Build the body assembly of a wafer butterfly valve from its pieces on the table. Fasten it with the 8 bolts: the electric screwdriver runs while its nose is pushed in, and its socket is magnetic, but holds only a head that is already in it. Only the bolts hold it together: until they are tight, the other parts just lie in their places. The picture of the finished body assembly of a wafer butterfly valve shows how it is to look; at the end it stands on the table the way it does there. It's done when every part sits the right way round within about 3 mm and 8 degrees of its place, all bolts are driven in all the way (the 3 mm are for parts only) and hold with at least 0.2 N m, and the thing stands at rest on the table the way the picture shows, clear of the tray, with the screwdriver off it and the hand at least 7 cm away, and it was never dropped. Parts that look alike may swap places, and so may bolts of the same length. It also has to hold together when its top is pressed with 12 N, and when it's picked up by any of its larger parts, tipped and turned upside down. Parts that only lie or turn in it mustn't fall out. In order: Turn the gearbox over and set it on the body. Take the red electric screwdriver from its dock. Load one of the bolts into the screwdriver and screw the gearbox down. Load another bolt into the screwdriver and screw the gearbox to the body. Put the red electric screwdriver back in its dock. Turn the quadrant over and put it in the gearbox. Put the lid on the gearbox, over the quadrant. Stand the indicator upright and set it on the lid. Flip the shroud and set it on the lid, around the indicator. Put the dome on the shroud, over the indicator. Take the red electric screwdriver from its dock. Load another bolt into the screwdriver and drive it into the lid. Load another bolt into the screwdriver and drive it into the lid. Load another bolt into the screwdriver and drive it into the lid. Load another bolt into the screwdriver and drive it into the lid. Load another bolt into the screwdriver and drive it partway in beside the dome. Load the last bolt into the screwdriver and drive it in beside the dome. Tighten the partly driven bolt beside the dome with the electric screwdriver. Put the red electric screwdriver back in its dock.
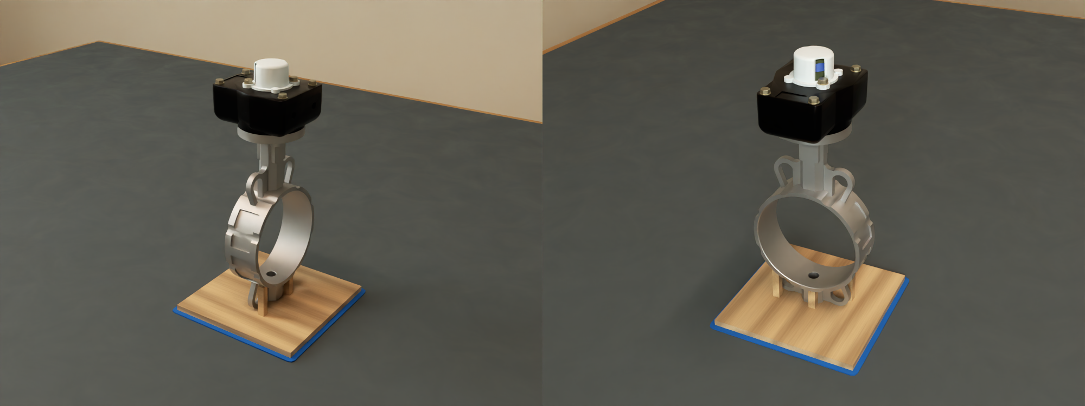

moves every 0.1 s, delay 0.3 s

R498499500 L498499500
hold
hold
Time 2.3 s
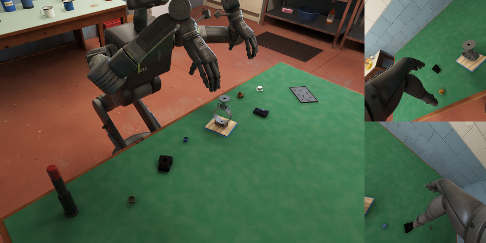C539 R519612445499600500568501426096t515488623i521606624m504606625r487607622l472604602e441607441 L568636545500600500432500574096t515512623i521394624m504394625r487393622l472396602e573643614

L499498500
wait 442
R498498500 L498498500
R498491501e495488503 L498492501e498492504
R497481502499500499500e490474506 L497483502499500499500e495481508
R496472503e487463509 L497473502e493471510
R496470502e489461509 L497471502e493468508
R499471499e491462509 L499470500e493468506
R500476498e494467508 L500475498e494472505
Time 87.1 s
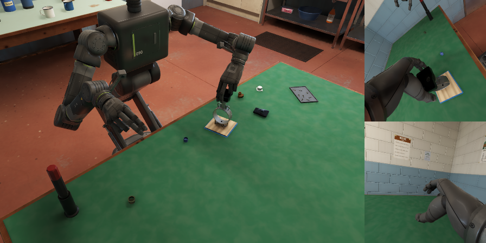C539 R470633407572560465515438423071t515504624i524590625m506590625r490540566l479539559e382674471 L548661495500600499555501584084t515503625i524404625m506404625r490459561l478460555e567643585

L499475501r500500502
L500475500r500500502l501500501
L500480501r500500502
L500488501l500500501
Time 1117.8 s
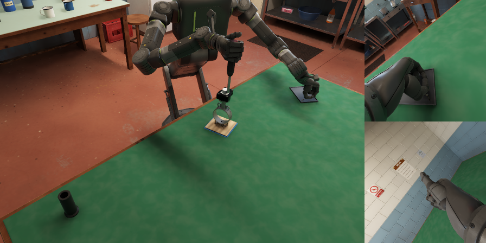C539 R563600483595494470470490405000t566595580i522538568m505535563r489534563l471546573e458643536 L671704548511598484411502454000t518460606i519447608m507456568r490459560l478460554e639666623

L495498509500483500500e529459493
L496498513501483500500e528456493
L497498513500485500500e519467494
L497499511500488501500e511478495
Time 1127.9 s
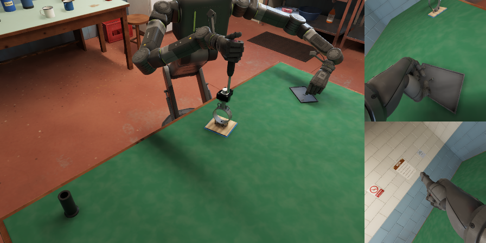C539 R563600483595494470470490405000t566595580i522538568m505535563r489534563l471546573e458643536 L669700555483598510558502581004t518467607i518439607m507457574r490460566l479461560e658636634

L498504501
L498503500
hold
hold
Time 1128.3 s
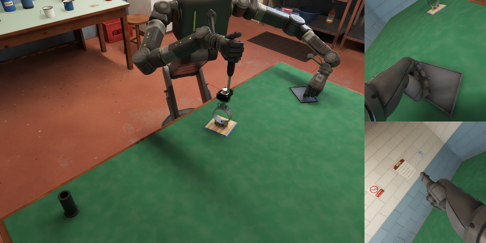C539 R563600483595494470470490405000t566595580i522538568m505535563r489534563l471546573e458643536 L668704556483598510557502582004t518467607i518439607m507457574r490460566l479461560e658637635

hold
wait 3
Lt500498499i500503499m500500499r500500498l500499498
Lt500497499m500500497r500500497l501500497
Lt500497499i500503499r500500497l501500497
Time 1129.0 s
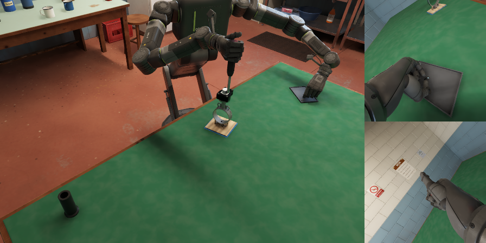C539 R563600483595494470470490405000t566595580i522538568m505535563r489534563l471546573e458643536 L668705556483598510557502582004t518467606i518439607m507457574r490460566l479461560e658638634

Lt500498499i500502499m500500497r500500497l500500497
Lt500498500m500500497r500500497l500500497
Li500502500m500500497r500500497
Lm500500497r500500497l500499498
Lt500499500m500500497r500499498
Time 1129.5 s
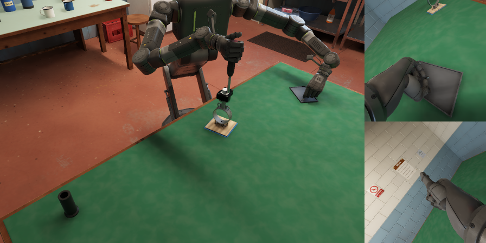C539 R563600483595494470470490405000t566595580i522538568m505535563r489534563l471546573e458643536 L668706556483598510557502582000t518464605i519442606m507457570r490460563l479461556e658638634

Lt500498500i500501500m500499498l500499499
Li500502500m500499498l500499499
Lt500498500r499499499l500499499
hold
Lt500498500i500502500r500499499
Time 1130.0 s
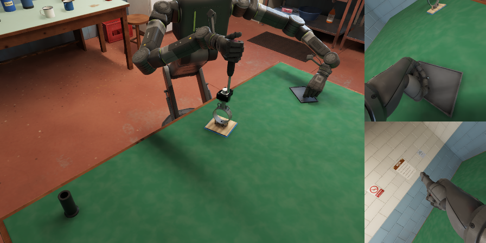C539 R563600483595494470470490405000t566595580i522538568m505535563r489534563l471546573e458643536 L668706556483598510557502582000t518461605i519444606m507456566r490459559l479460553e658638634

hold
Lt500498499
Lt500498499i500502499
hold
hold
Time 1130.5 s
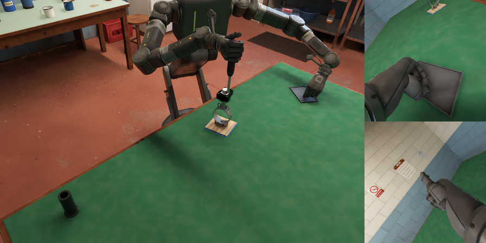C539 R563600483595494470470490405000t566595580i522538568m505535563r489534563l471546573e458643536 L668706556483598510557502582000t518460605i519446607m507456565r490458558l478459552e658638634

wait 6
L499498501
L499494501
L499490501t500499500m500500501
L499486500r500500501l500500501
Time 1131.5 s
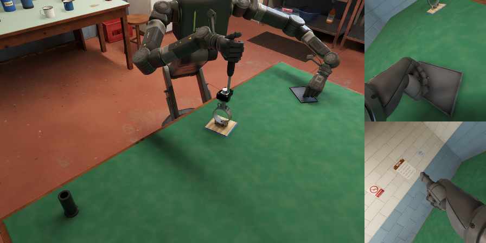C539 R563600483595494470470490405000t566595580i522538568m505535563r489534563l471546573e458643536 L668706556483598510557502582000t518460605i519446607m507456565r490458558l478459552e658638634

L499486501m500500502
L500491501500499500500i500501500r500500502l501501501e503493502
Ll501501501
L499498500m500500501
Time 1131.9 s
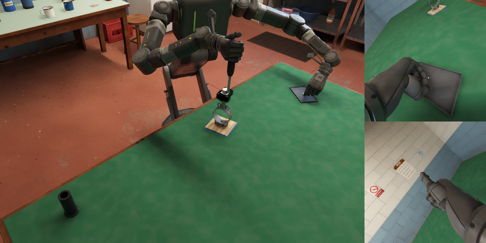C539 R563600483595494470470490405000t566595580i522538568m505535563r489534563l471546573e458643536 L667703556483598509557502582000t518460605i519446607m507456565r490458558l478459553e658637635

Ll500500501
Lm500500501
hold
Lr500500501
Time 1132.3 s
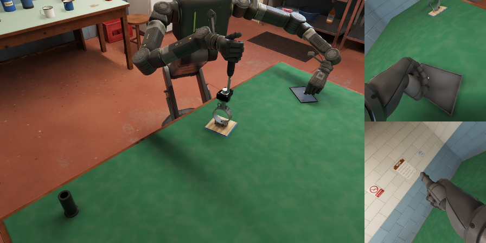C539 R563600483595494470470490405000t566595580i522538568m505535563r489534563l471546573e458644535 L668701556483598509557502582000t518460606i519446607m507456567r490458560l479460554e659635636

hold
Lm499500501
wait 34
R499495501 L499494501
R501488502 L499486501
R508483506 L493481495499500501500
R520483512 L483482484499499504500
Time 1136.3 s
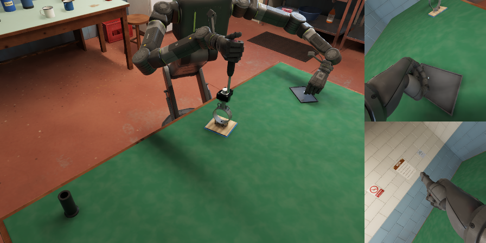C539 R563600483595494470470490405000t566595580i522538568m505535563r489534563l471546573e458644536 L668701556483598509557502582000t518460606i519446607m506456568r490458561l479460555e659635636

R532486518e533493493 L473488474498498507500
R541490521 L468492468498497509500
R541492522e542494497 L465494467498496510500
R538494521500500501500 L463494468498496511500
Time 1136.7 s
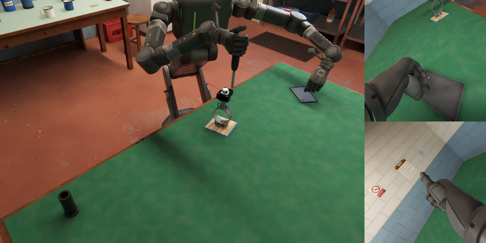C539 R569595486595494471470490405000t566595580i522538568m505535563r489534563l471546573e463641534 L663694552479598508556505583000t518460606i519446607m506456568r490458561l479460555e659634636

R530493518e532494500 L463493471498496511500
R525494515 L462492472498496512500t500499500
R518495511 L462491473498496512500
R512496507 L462491474499495513500
